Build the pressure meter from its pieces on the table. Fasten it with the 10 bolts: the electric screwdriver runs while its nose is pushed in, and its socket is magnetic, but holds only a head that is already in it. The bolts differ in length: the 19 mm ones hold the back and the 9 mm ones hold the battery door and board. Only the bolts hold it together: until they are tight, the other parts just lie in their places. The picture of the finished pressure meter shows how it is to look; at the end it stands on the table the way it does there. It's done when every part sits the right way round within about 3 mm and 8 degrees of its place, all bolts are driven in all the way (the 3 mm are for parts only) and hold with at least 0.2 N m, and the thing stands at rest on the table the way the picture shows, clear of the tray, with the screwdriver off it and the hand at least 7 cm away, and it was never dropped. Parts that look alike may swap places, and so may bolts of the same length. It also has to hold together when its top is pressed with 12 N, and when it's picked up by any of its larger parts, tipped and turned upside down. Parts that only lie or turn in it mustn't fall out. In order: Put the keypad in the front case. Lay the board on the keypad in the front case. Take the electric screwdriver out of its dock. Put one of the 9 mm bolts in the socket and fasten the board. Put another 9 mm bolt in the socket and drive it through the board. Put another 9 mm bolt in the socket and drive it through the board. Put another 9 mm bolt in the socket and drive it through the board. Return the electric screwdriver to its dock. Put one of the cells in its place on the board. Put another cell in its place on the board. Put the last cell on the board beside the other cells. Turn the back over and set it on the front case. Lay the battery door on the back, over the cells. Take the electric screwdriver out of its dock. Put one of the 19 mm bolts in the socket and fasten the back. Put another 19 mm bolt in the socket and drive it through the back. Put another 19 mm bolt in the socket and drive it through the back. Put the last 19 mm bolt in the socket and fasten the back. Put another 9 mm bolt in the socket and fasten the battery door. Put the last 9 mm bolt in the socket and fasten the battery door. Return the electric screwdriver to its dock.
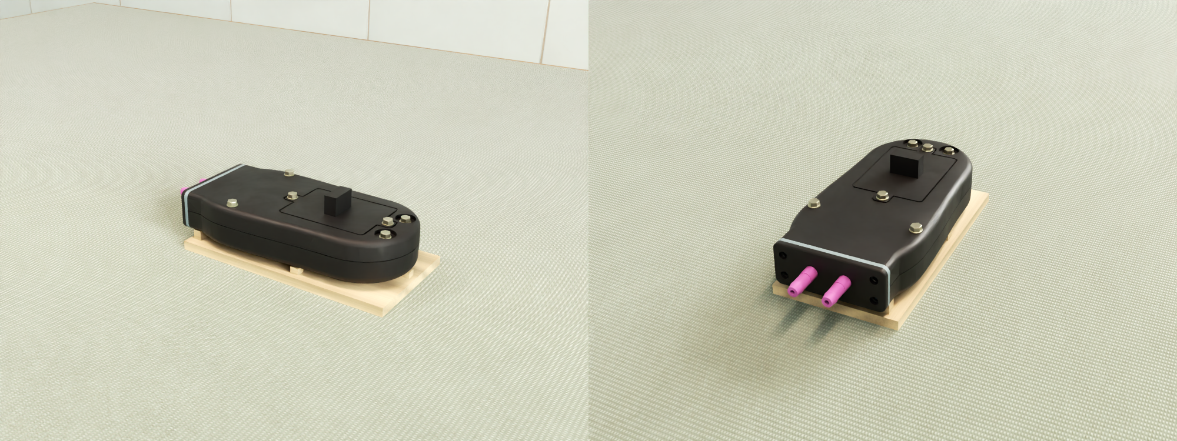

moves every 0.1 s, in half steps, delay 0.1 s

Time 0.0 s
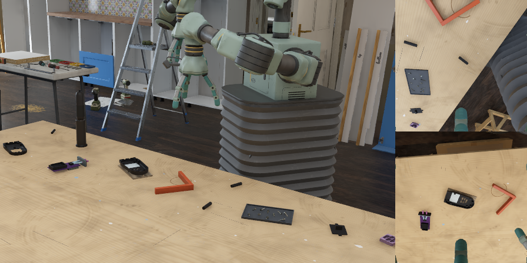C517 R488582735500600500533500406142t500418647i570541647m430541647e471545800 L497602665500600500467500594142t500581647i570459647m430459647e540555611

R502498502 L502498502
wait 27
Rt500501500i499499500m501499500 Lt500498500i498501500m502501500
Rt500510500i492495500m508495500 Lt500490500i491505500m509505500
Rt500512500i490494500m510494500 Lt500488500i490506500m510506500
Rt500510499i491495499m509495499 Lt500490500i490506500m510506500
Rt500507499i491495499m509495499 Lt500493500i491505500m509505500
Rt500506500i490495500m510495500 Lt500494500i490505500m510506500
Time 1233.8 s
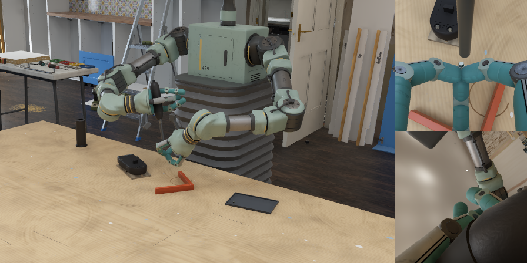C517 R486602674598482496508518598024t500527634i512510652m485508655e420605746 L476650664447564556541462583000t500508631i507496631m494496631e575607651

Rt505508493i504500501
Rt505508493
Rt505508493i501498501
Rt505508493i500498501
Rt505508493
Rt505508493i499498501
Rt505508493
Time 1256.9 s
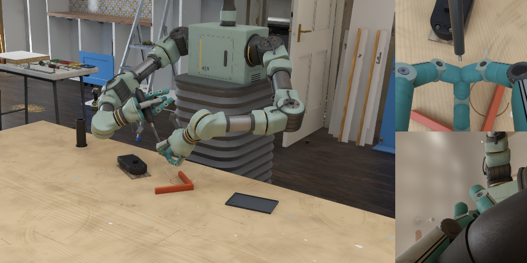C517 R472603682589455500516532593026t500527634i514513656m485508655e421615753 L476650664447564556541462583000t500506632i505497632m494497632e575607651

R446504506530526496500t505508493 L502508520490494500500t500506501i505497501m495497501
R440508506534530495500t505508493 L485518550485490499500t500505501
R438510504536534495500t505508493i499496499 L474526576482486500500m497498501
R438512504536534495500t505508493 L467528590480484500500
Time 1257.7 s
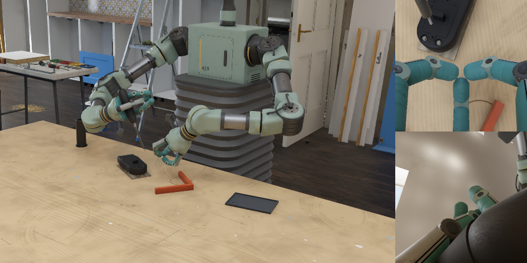C517 R453607681579459455548497588025t500527634i512512655m485508655e409617777 L469658681442572537530477592007t500512633i510494633m490494633e574613653

R441514499538534495500t505508493 L465522590482486502500
R443516499536532497500t505508493 L466524578486488501500
R447526500534530497500t505508493 L464524558490490500500
R457538500528526499500t505508493m503494499 L465526541
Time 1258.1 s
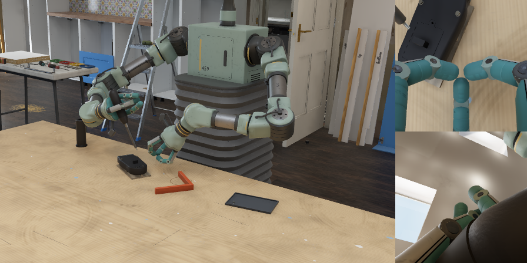C517 R444610680569467436561480576026t500527635i512512655m484509656e406615788 L463662694439575527524484596008t500512633i510494633m490494633e566618657

R474548501520518498500t505508493i500498500 L465524527
R488550502t505508493 L471518518
R498546500t505508493m506492498 L480512510
R502536502t505508493m507491497
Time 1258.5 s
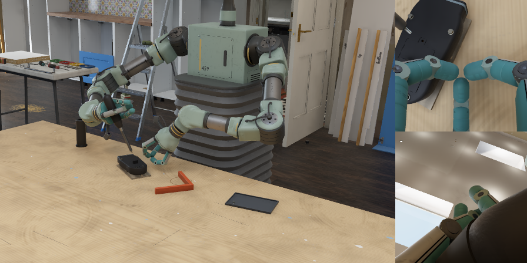C517 R440618680563472428567473569027t500527635i513513655m483510656e406617791 L458665697439575526523486596008t500512633i510494633m490494633e561621659

Rt505508493m507491497 L498500502
R504508501t505508493
Rt505508493m501495499
Rt505508493m499496499
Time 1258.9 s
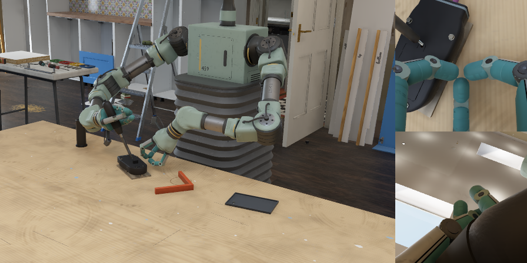C517 R440621680563472428567473569023t500527635i513513655m488506655e407618791 L458666697439575526523486596008t500512633i510494633m490494633e560622659

R502496502502500502500t505508493
Rt505508493m499497500
R502496502t505508493
Rt505508493
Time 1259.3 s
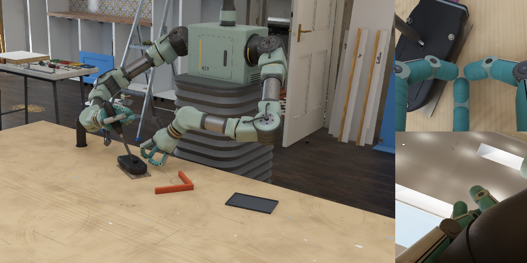C517 R440621680563472428567472569026t500527635i513513655m485508655e407618791 L458666697439575526523486596008t500512633i510494633m490494633e560622659

Rt505508493m500496499
Rt505508493i499496500
Rt505508493
Rt505508493
Rt505508493m501496499
Rt505508493i497495499
Rt505508493m500497500
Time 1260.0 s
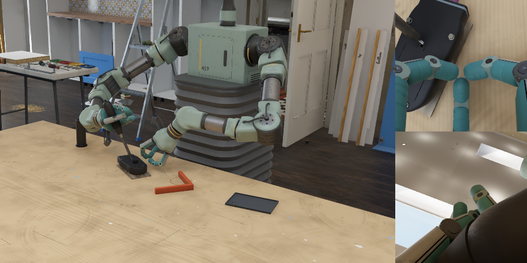C517 R440621680563472428567472569026t500527635i513513656m484508655e407618791 L458666697439575526523486596008t500512633i510494633m490494633e560622659

Rt505508493
Rt505508493
Rt505508493
Rt505508493
Rt505508493i497495498
Rt505508493
Rt505508493i499496499
Rt505508493i501497500m502496500
Rt505508493i500497500
Rt505508493i501497500
Rt505508493i501497500
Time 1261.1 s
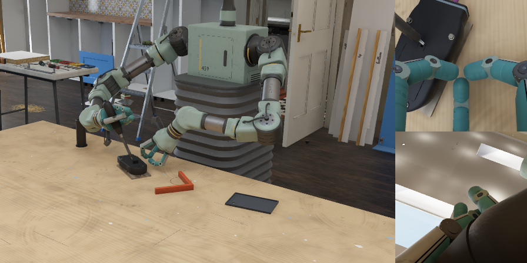C517 R440621680563472428567472569026t500527635i512512655m483509656e407618791 L458666697439575526523486596008t500512633i510494633m490494633e560622659

Rt505508493m504494498
Rt505508493
Rt505508493
Rt505508493m500496499
Rt505508493
Rt505508493i501497500
Rt505508493
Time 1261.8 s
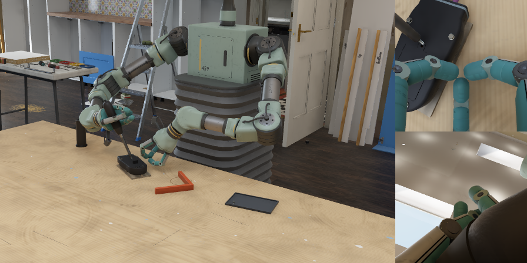C517 R440621680563472428567472569024t500527635i513512655m486508655e407618791 L458666697439575526523486596008t500512633i510494633m490494633e560622659

Rt505508493i501498500
Rt505508493
Rt505508493m500496500
Rt505508493
Rt505508493m499496500
Rt505508493i500497500
Rt505508493
Rt505508493
Rt505508493
Rt505508493
Rt505508493i499496500
Rt505508493
Rt505508493
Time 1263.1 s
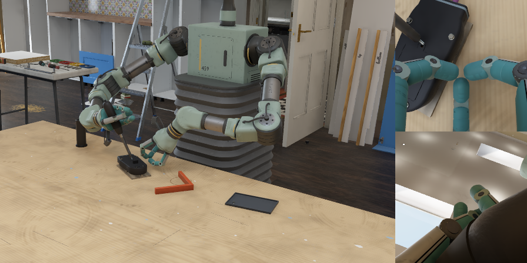C517 R440621680563472428567472569028t500527635i515514656m484508656e407618791 L458666697439575526523486596008t500512633i510494633m490494633e560622659

Rt505508493i499496499
Rt505508493i497495499
Rt505508493m501495499
Rt505509493i498496499
Rt505509493i497495499
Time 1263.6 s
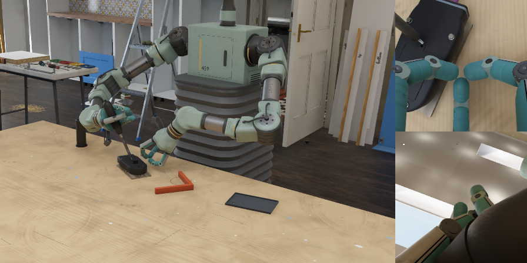C517 R440621680563472428567472569024t500525637i513513656m485508655e407618791 L458666697439575526523486596008t500512633i510494633m490494633e560622659

Rt505509492i499496499
Rt505510491i498495498
Rt505510491i500496499
Rt505509492i500496499
Rt505510492i501496499
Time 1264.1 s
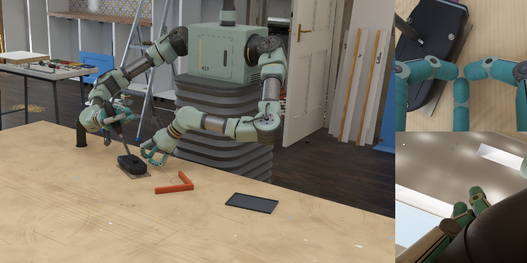C517 R440621680563472428567472569024t500526636i512512656m485508655e407618791 L458666697439575526523486596008t500512633i510494633m490494633e560622659

Rt505509492i501496498
Rt505509492i502496498
Rt505510491i502497498m500496500
Rt505509493i502497498
Rt505508493i503498499
